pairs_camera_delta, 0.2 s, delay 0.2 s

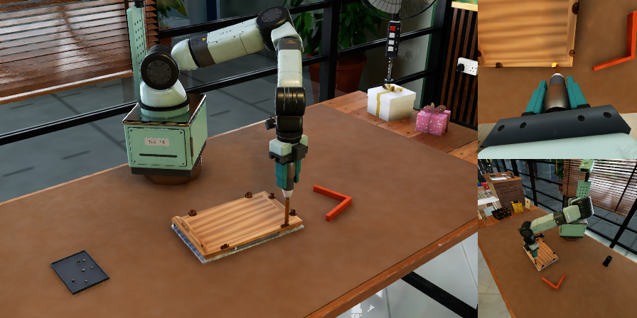R 130 56 1464, 2 89 45, 76 -31 58, 37. Camera 875, -2 -89 -45

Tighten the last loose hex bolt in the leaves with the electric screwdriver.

position x=+1 y=+1 z=+0 grip=-37
